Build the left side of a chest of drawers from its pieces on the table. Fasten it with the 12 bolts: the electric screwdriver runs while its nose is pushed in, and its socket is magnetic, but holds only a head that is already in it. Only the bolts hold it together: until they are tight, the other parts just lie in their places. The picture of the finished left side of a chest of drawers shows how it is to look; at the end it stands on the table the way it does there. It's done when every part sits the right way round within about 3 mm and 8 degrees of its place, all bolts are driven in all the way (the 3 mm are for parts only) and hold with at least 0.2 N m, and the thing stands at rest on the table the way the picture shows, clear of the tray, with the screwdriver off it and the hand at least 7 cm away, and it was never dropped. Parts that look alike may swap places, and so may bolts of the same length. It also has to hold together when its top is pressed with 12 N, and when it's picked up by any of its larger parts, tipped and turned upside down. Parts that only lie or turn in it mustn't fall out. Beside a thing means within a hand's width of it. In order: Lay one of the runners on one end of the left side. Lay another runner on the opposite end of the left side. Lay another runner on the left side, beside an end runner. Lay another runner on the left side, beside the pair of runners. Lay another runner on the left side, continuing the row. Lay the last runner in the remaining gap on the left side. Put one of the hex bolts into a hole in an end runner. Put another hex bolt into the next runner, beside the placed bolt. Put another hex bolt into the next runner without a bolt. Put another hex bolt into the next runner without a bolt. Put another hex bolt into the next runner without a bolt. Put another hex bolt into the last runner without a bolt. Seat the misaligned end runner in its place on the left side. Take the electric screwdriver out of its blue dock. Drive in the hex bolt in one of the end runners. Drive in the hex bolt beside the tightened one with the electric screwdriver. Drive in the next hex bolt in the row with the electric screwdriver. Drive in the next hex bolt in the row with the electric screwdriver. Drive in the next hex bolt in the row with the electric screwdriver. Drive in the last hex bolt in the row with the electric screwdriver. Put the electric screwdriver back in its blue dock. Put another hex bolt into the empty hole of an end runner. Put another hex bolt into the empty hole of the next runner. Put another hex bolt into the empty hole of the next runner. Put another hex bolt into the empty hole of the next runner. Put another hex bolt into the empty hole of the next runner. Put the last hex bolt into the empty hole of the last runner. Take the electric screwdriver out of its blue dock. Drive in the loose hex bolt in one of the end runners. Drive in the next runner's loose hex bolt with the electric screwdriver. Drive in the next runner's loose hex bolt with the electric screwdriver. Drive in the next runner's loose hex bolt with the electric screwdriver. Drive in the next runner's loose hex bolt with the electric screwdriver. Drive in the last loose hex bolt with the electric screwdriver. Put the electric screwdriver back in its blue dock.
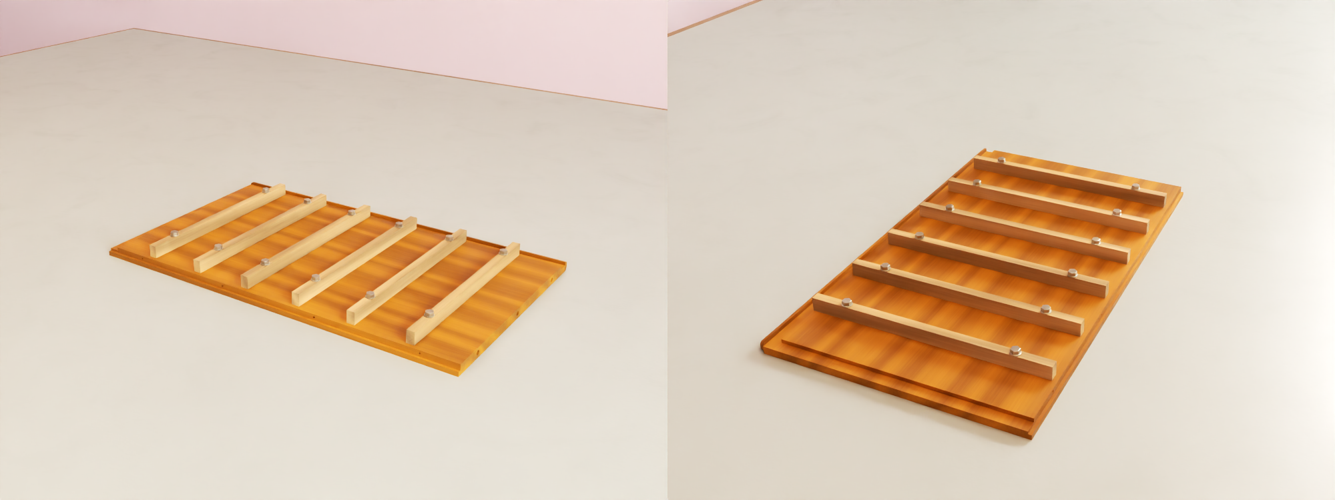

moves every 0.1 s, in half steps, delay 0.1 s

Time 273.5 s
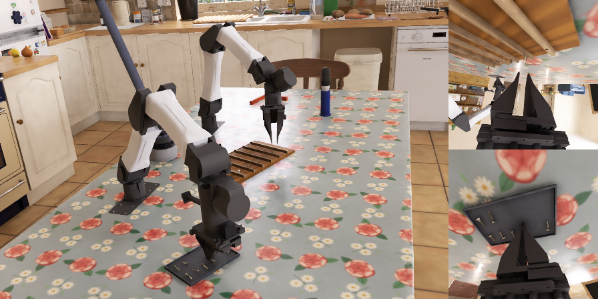C523 R477659466503600496576500564002 L529646605494570429600501492015

hold
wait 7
R501506502 L496488491497502499497
R506482498497500499500 L487490479496504506500
R510460498496498495500 L475486463492510512500
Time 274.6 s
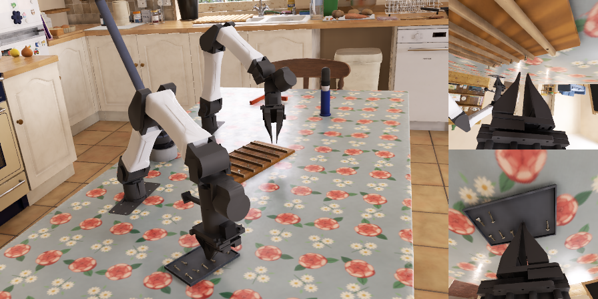C523 R477659466502600497576500564002 L529646604493570429600502491012

R516444502494494491500 L462476446487516520500
R525436514497490488500 L448470439484522526500
R537438533500482483500 L439462438484524530500
R548446550503476480500 L433456438485526532500
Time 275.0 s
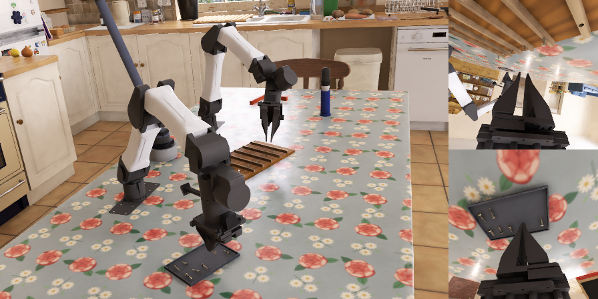C523 R479652469507600498573496568002 L521640594475560424597512478012

R552454567504470477500 L430454442483526534500
R550464583508468476500 L429458444483526534500
R546470594509466475500 L429468446483526533500
R541472593510466477500 L433476449485528532500
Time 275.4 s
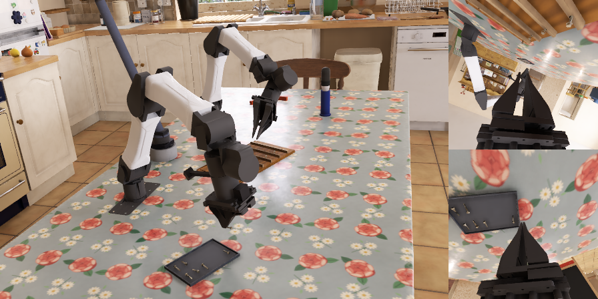C523 R489645483521598504557484581002 L509632584452545425588527461012

R537474595509464475500 L432482454485528532500
R535474594509464475500 L436484458486528531500
R530472598509464475500 L439484464486526531500
R526470597509466475500 L447484463489524526500
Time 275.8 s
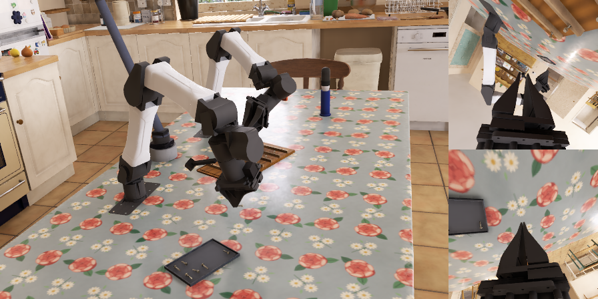C523 R496641500532593516535473590002 L498629578432528432573539444012

R518472600511466474500 L458488465492518518500
R513476598511464474500 L469492465
R509478600511464474500 L478494472496506506500
R505478601511464472500 L484494476
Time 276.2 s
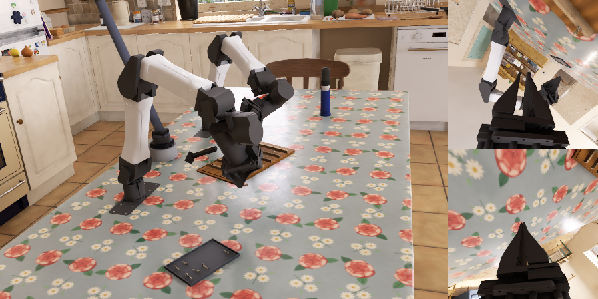C523 R498637518541586530509463593002 L492627573426521436565542437012

R501478601511464472500 L490498485499502503500
R498478598511464474500 L492500490
R491480598511466474500
R486482600513466473500
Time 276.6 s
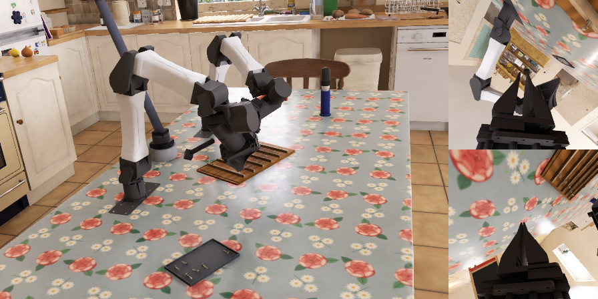C523 R498634536545577545483458589002 L491627571425520437565543437012

R478482597514466475500
R476482591514466475500
R471482589514464475500
R466484589516466474500
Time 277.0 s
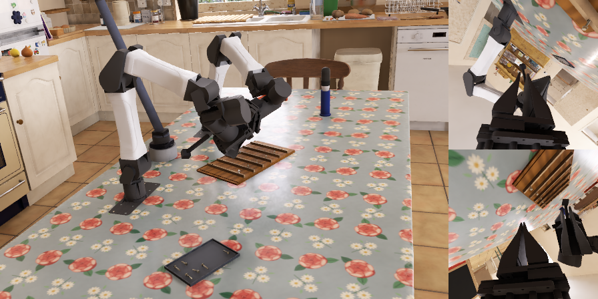C523 R494631553544566561457456579002 L491627571425520437565543437012

R466486582514468475500
R466488572513472478500
R470490555510478483500
R479494539508484488500
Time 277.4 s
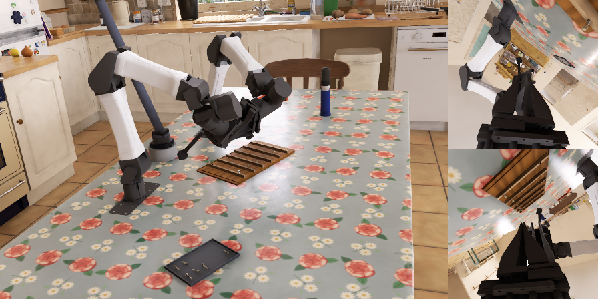C523 R488629566540556573439457566002 L491627571425520437565543437012

R485496523
R493498514502494495500
R495498509
hold
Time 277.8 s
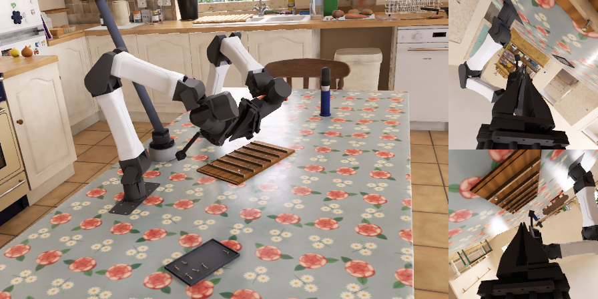C523 R486629568539554575436458564002 L491627571425520437565543437012

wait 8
L495502493
L494502491
L494502490
L493502488
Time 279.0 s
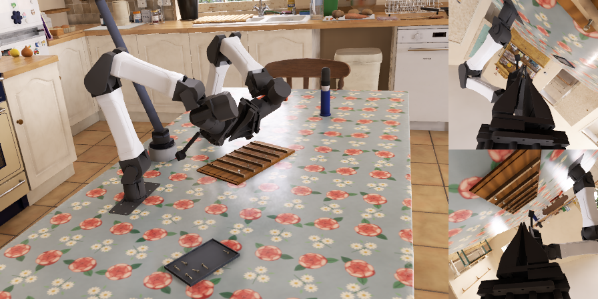C523 R486629568539554575435458564002 L490626571425520437564543437012

L494502485
L493504483
L493504483
L496504484
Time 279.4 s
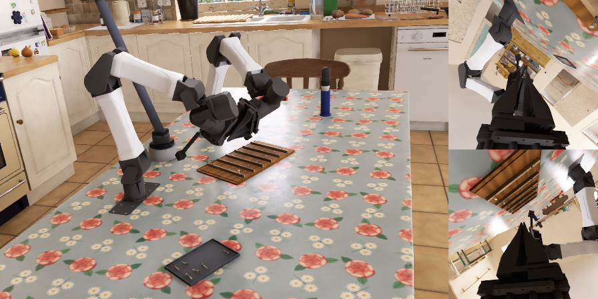C523 R486629568539554575435458564002 L489626570425519437564543436012

L497504486
L497504488
hold
hold
